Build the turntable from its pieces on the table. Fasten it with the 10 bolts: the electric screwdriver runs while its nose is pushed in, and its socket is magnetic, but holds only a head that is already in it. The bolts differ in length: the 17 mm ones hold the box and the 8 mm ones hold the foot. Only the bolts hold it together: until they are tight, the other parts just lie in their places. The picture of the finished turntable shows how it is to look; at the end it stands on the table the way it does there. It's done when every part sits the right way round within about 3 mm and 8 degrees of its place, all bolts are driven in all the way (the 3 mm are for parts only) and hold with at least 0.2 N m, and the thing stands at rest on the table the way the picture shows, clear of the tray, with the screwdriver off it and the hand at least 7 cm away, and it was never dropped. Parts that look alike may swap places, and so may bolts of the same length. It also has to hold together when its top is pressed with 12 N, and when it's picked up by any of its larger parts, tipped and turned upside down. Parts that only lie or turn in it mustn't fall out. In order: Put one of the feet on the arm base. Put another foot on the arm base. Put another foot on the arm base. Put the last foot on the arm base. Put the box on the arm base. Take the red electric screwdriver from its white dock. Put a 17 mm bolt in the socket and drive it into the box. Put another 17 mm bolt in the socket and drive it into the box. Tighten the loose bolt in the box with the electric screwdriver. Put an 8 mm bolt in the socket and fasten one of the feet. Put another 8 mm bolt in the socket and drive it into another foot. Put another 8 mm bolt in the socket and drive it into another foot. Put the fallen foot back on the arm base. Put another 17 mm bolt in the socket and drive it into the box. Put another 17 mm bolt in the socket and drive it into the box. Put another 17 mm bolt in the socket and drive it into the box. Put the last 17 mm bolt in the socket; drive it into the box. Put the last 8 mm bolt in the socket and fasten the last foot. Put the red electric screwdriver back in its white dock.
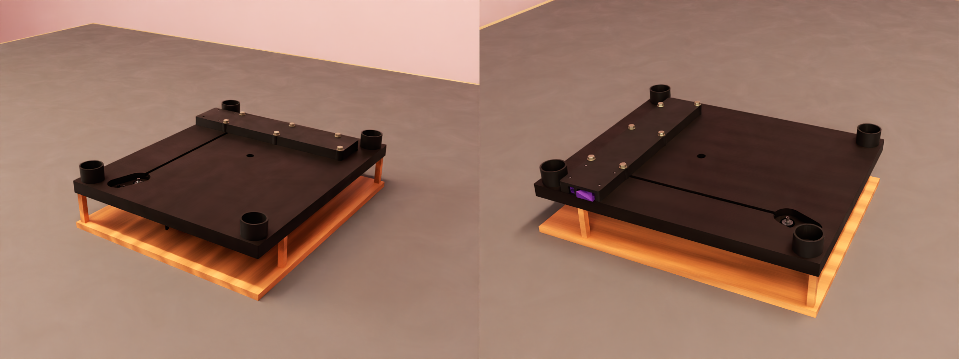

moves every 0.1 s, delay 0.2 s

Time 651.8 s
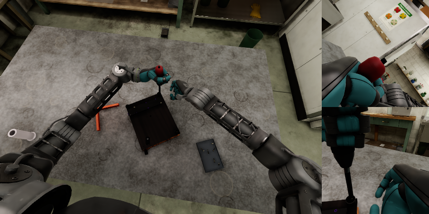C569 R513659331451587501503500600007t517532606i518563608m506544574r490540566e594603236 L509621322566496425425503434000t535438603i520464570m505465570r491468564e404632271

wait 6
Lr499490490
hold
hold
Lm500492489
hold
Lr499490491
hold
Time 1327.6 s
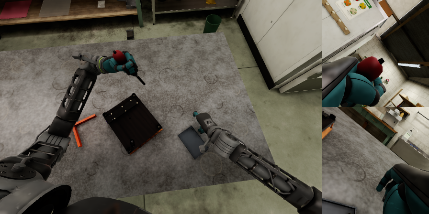C569 R547675293495598518473481594044t515507620i515587621m506543574r490540566e617602199 L477593313556484419423528442000t535436602i520462568m505463568r491466562e396636260

R486507509
R493509505
R499509499
R499506495
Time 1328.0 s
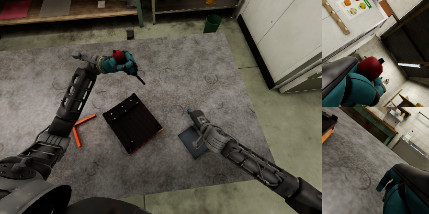C569 R541677297495598518473481594044t515507620i515587621m506543574r490540566e613605205 L477593313556484418423528442000t535436602i520462568m505463568r491466562e396635260

R499504494
R499504493
R499502492
R500501492
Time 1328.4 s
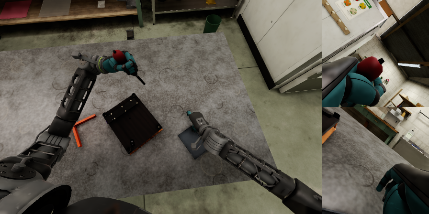C569 R541680295495598518473482594044t515507620i515587621m506543574r490540566e612607204 L477593313556484419423528442000t535436602i520462568m505463568r491466562e396635260

R500501493t501499501
R499500493
R499500493t501498501
R499500492t499498500 Li502492488
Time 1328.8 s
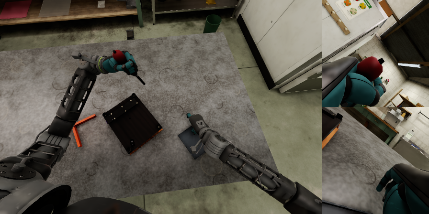C569 R540680292495598518473481594043t515508620i515587621m506543574r490540566e613607202 L477593313556484419423528442000t535436602i520462568m505463568r491466562e396635260

R500496494
R501490496t500500498i500497496e504492498
R506490494497500500500t501509490i501490487
R512495489493500500500t502510492i501494497
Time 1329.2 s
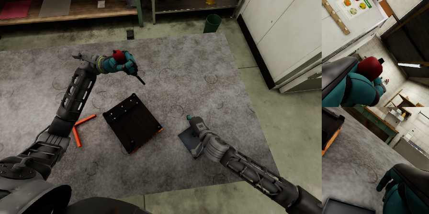C569 R540679289495598518473482594044t514506620i515587621m506543574r490540566e614607200 L477593313556484419423528442000t535436602i520462568m505463568r491466562e396635260

R516499485491500500500t501509498i501493501m500500498r500500498
R516500484490500500500t501511497i501490498m500500497r500500497
R513500487491500500500t501514496i502485493m500500497r500500497
R510501490493500500500t501515495i502486493m500500497r500500497
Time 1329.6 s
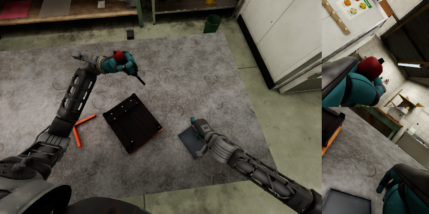C569 R545678283495600508473491596028t516517614i516577616m506543573r490540565e617602198 L477593313556484419423528442000t535436602i520462568m505463568r491466562e396636260

R505501494495500500500t502515490i503486489m500500497r500500497
Rt502512490m500500497r500500497 Li501491489
Rt502511492i502491494m500500497r500501497
Rt501507497i500495500m500500497r500501497
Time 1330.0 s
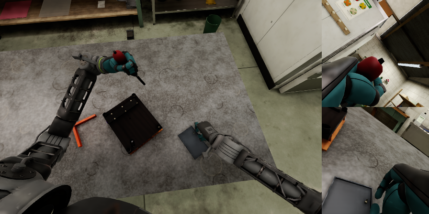C569 R549678279495600499473500596000t518537605i519557603m506543569r490540561e619597197 L477593313556484419423528442000t535436602i520462568m505463568r491466562e396636260

Rt500505500i500496502m500500497r500501497 Lr499492493
Rt499491505i498508506m500500502r500500502
Rm500500509r500499508
Rr500499508
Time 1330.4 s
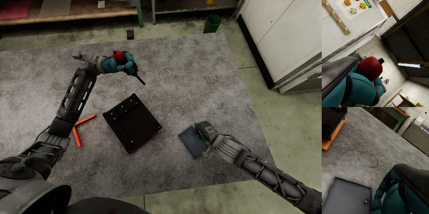C569 R549678279495600499473500596000t518542603i519554604m506543565r490541557e619597197 L477593313556484419423528442000t535436602i520462568m505463568r490466561e396636260

hold
hold
Rt500499500
hold
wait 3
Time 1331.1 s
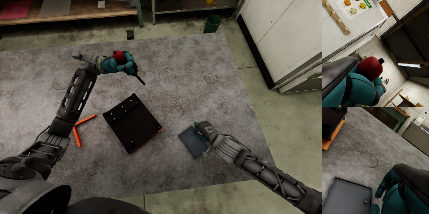C569 R549678279495600499473500596006t518532606i518562608m506543574r490540566e619597197 L477593313556484419423528442000t535436602i520462568m505463568r491466561e396636260

hold
hold
hold
hold
Lr500491493
Li501491489
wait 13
Lm499493490
hold
hold
Lr499492493
Lm500493490
hold
hold
hold
R500500501t500495500i500505500 Lm501493490
R501499503502500500500
R501499505504500500500t499493500i499506500
R502499507505500500500t498489501i498511500 Li501492489
R502498509506500500500t499493500i499506500
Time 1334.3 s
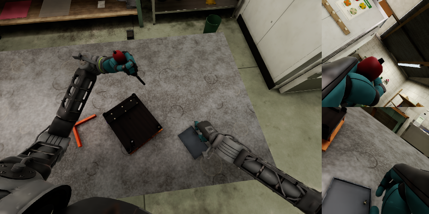C569 R549678280495600501473498596012t517528606i518567608m506543574r490540566e619597197 L477593313556484419423528442000t535436602i520462568m506463568r490466561e396636260

R502497510507500500500t499489506i498514509
R503497510507500501500t499494504i499505503
R503497510508500501500t499491509i500508509
R503498510508500500500t498492509i500504506 Lr499491494
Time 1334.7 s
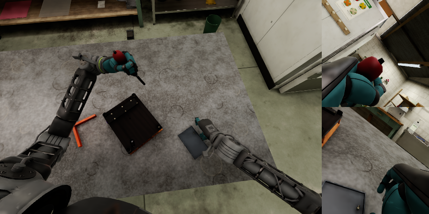C569 R550677284495599510473490596031t516516610i515580614m506543574r490540566e619599196 L477593313556484419423528442000t535436602i520462568m506463568r490466561e396636260

R502499507505500500500t499494508i500505506
Ri500503502e501499501
R500500500501500500500t500499501i500502501
R500500500t501499500
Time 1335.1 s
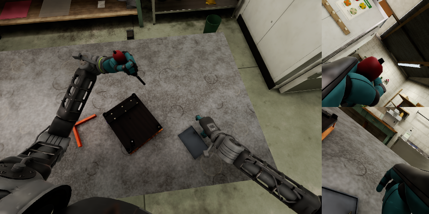C569 R551676288495598518473481594043t514507620i515586620m506543574r490540566e618601194 L477593313556484419423528442000t535436602i520462568m506463568r490466562e396636260

hold
hold
Lr500492493
hold
hold
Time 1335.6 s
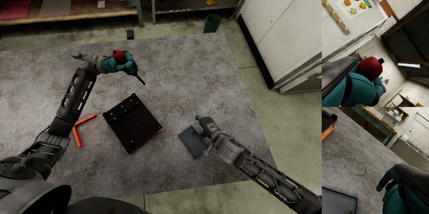C569 R551676288495598519473481594045t515506620i515588621m506543574r490540566e618600194 L477593313556484419423528442000t535436602i520462568m506463568r490466562e396635260

hold
hold
hold
hold
Lm500493491
hold
hold
hold
hold
Li502492489
Lr499492493
hold
hold
hold
hold
Li501492489m500493490
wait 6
R499500501
R494500504
R488501508
R482503512
R480504513
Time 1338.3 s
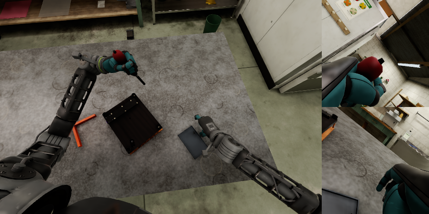C569 R549676289495598519473481594045t515506620i515588621m506543574r490540566e618601195 L477593313556484419423528442000t535436602i520462568m505463568r490466561e396635260

R486507509
R494509504 Li501492489
R499509500
R500506497
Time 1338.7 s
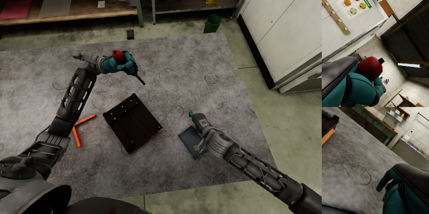C569 R543678293495598519473481594045t515506620i515588621m506543574r490540566e614605201 L477593313556484418423528442000t535436602i520462568m505463568r490466561e396635260

R499503495
R499501493t499500500
R499501491
R499501491
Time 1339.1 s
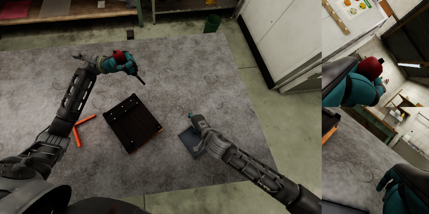C569 R543680292495598519473481594044t515507620i515588621m506543574r490540566e614607200 L477593313556484419423528442000t535436602i520462568m505463568r490466561e396635260

R499501492e502498497
R499499493t501499500i500499500
R500494495t501499499i500499499
R501489496499500500500t501502496i500495493
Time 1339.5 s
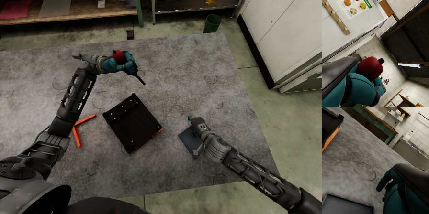C569 R542680289495598519473481594043t514508620i515587621m506543574r490540566e614607198 L477593313556484419423528442000t535436602i520462568m505463568r490466561e396635260

R505491494495500500500t502510487i501490487
R510496490491500500500t501509495i500496500m500500499
R512499488490500500500t500511498i500491500m500500497r500500498
R512500487490500500500t500510498i501490497r500500497
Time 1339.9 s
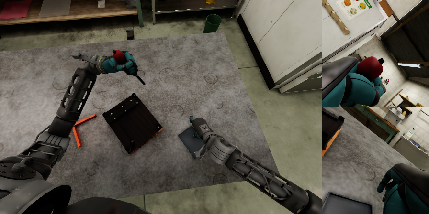C569 R544677286495599514473485595032t516514612i516579611m506543574r490540566e616604197 L477593313556484419423528442000t535436602i520462568m505463568r490466561e396635260

R510500488491500500500t501514495i503484491m500500497r500500497
R508500491493499500500t501512495i502488494m500500497r500500497
R504500495t502514491i503488491m500500497r500500497
Rt502511492i502490493m500500497r500500497
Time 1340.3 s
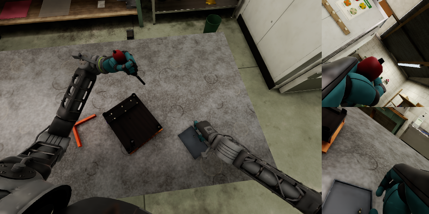C569 R548677280495600500473498596011t516528609i518565608m506543571r490540563e619598197 L477593313556484419423528442000t535436602i520462568m505463568r490466561e396635260

Rt502511493i502491495m500500497r500501497
Rt501507497i500494499m500500497r500501497
Rt501505500i500496501m500500497
Rt499491504i498507505m500500505r500499506
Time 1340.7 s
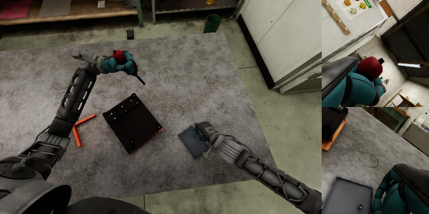C569 R549677279495600499472500596000t518541601i520554602m507543567r490541559e620596196 L477593313556484419423528442000t535436602i520462568m505463568r490466561e396635260

Rt499490504i498508505r500499506
Rr500499506 Li500492489
Rm500500502r500500504 Lr500491494
Rm500500502
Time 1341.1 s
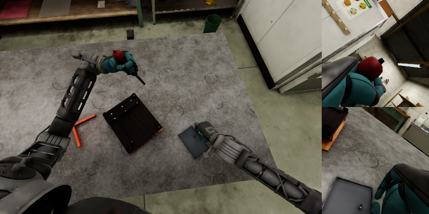C569 R549677279495600499472500596003t517534605i518560607m507543571r490540563e619597197 L477593313556484419423528442000t535436602i520462568m505463568r490466561e396635260

Rm500500502
Rm500500502 Lt500498499
Li501492489
Lr499492493
hold
Lt499498499
Lt499497499i502492489
hold
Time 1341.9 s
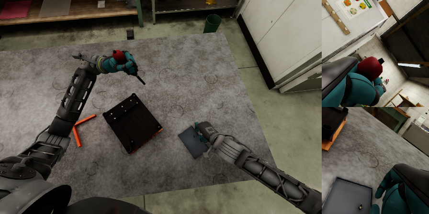C569 R549677279495600499472500596006t517532606i518562608m507543574r490540566e619597197 L477593313556484419423528442000t535435603i520462568m505463568r491466562e396635260

Lt499498499
Lt499499499
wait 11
Li501492488
hold
hold
hold
hold
hold
hold
Lr500492493
hold
hold
R500499501
R500491501
R500482501
R501471500 Li501491489
R502464501e506481498
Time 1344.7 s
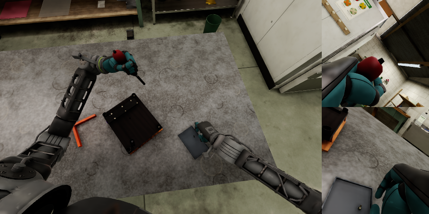C569 R549675279495600498472500596006t517532606i518562608m507543574r490540566e620596196 L477593313556484419423528442000t535436603i520462568m505463568r491466561e396635260

R501461502
R499461502 Lt500499499
R498461500
R499462499
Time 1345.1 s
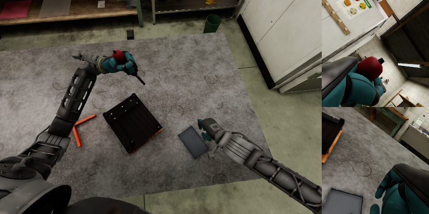C569 R549662279495600499472500596006t517532606i518562608m507543574r490540566e622589195 L477593313556484419423528442000t535436603i520462568m505463568r491466561e396635260

R500467500 Lr499492493
R501474501
R500486501 Lt499498499
hold
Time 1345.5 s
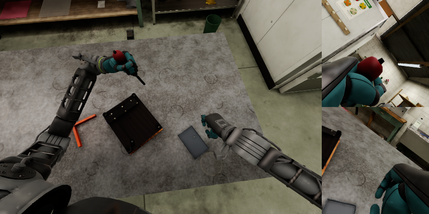C569 R549646279495600499472500596006t517532606i518562608m507543574r490540566e624583194 L477593313556484419423528442000t535436602i520462568m505463568r491466561e396636260

hold
hold
hold
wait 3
B496498500
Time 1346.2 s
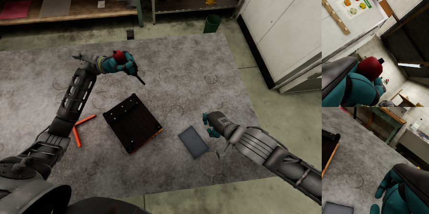C569 R549642279495600498472500596006t517532606i518562608m507543574r490540566e624582194 L477593313556484419423528442000t535436602i520462568m505463568r491466561e396636260

B485492501
B472484501
B464479501
B466480501
B476486501
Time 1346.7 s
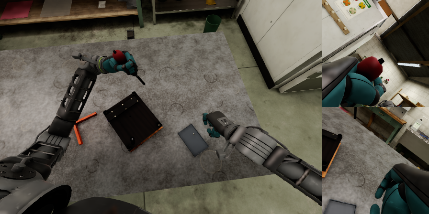C568 R548641281495600499473500596006t517532606i518562608m507543574r490540566e623581194 L477591315555485418423528443000t535436602i520462568m505463568r491466561e396634262

Lr499491493
hold
hold
hold
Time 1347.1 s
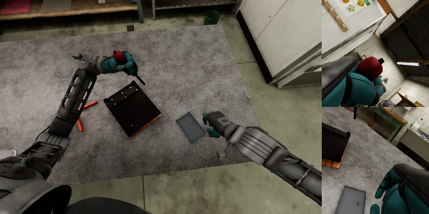C569 R547641282495600498472500596006t517532606i518562608m507543574r490540566e623581198 L476592315556484419424528442000t535436602i520462568m505463568r490466561e395634263

hold
hold
hold
hold
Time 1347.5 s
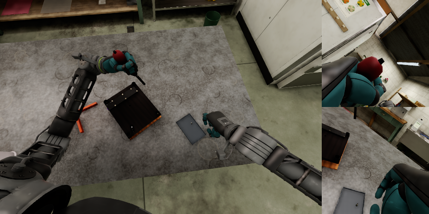C569 R547641282495600498472500596006t517532606i518562608m507543574r490540566e623581198 L476592315556484419424528442000t535436602i520462568m505463568r490466561e395634262

hold
hold
hold
hold
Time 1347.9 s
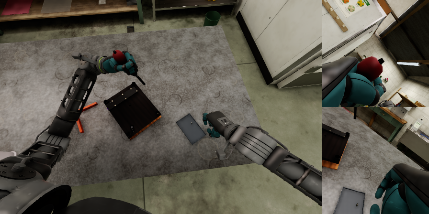C569 R547641282495600498472500596006t517532606i518562608m507543574r490540566e623581198 L476592315556484419424528442000t535436602i520462568m505463568r490466561e395634262

Lm501493489
hold
R500502502500497500500 Lr500491494
R499506505500494501500
R498511508499489502500 Lm500493490
R498515511498485502500
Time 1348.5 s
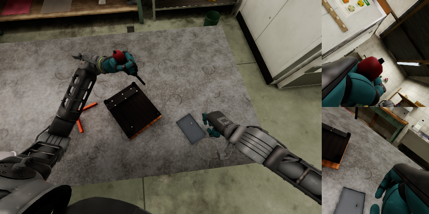C569 R547641283495600498469500595006t517532606i518562608m507543574r490540566e623581198 L476592315556484419424528442000t535436602i520462568m506463567r491466562e395634262

R498516512498483502500
R497516512499482502500 Li501492488
R497515511499482502500
R497515511498482502500
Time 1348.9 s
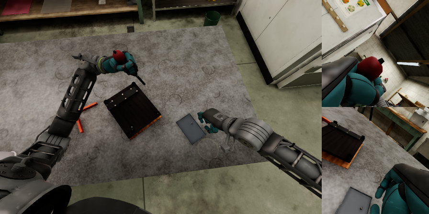C569 R546648287493600494449501586006t517532606i518562608m507543574r490540566e622582202 L476592315556484419424528442000t535436602i520462568m506463568r491466562e395634262

R498514512498483501500 Lr499492493
R497513513498483501500
R497511512498482501500
R498509511498482501500e489506522
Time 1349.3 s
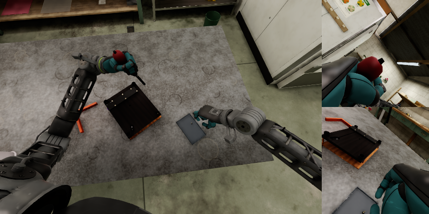C569 R545654292493599489428502569006t517532606i518562608m507543574r490540566e619584210 L476592315556484419424528442000t535436602i520462568m506463567r491466562e395634262

R498505511498482501500
R497502512498482501500
R497501511498482501500 Li502492489
R497500511498482500500
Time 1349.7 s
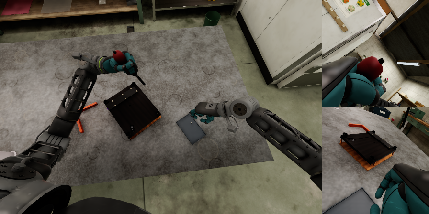C569 R544657296494599484412503548006t517532606i518562608m507543574r490540566e614587219 L476592315556484419424528442000t535436602i520462568m506463567r491466561e395634262

R497505511497483500500
R497514511497483500500 Lt499499500
R497527510498483500500 Lm500492490
R497537510498483500500e469515527
